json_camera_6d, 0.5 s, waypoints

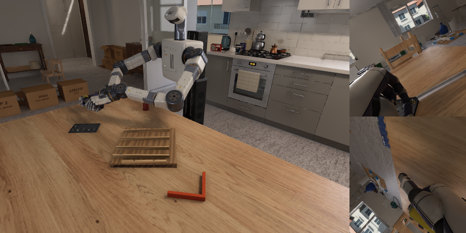R -637 -136 1330, -87 -25 -42, -43 80 42, 0, tips 68 94 79, 22 51 90, 5 45 85, -11 42 81, -29 47 76. L -490 -29 1199, -52 79 32, 75 24 62, 0, tips 18 -41 105, 19 -54 107, 7 -45 63, -10 -43 56, -22 -42 51. Base. Camera 564, 1 -90 -43
{"right": {"position": [-0.637, -0.136, 1.330], "rotation": [-0.230, -0.549, 0.803, -0.429, 0.798, 0.423], "gripper": 0.000, "thumb": [0.068, 0.094, 0.079], "index": [0.022, 0.051, 0.090], "middle": [0.005, 0.045, 0.085], "ring": [-0.011, 0.042, 0.081], "little": [-0.029, 0.047, 0.076]}, "left": {"position": [-0.490, -0.029, 1.199], "rotation": [-0.414, -0.566, 0.713, 0.746, 0.238, 0.622], "gripper": 0.000, "thumb": [0.018, -0.041, 0.105], "index": [0.019, -0.054, 0.107], "middle": [0.007, -0.045, 0.063], "ring": [-0.010, -0.043, 0.056], "little": [-0.022, -0.042, 0.051]}, "base": [0.000, 0.000, 0.000]}

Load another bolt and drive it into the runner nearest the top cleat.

{"right": {"position": [-0.637, -0.137, 1.329], "rotation": [-0.230, -0.546, 0.805, -0.423, 0.802, 0.422], "gripper": 0.000, "thumb": [0.065, 0.095, 0.081], "index": [0.022, 0.050, 0.086], "middle": [0.005, 0.045, 0.079], "ring": [-0.011, 0.041, 0.075], "little": [-0.029, 0.047, 0.075]}, "left": {"position": [-0.490, -0.031, 1.199], "rotation": [-0.414, -0.566, 0.713, 0.746, 0.238, 0.622], "gripper": 0.000, "thumb": [0.018, -0.047, 0.102], "index": [0.020, -0.049, 0.104], "middle": [0.007, -0.045, 0.062], "ring": [-0.010, -0.043, 0.056], "little": [-0.021, -0.042, 0.051]}, "base": [0.000, 0.000, 0.000]}
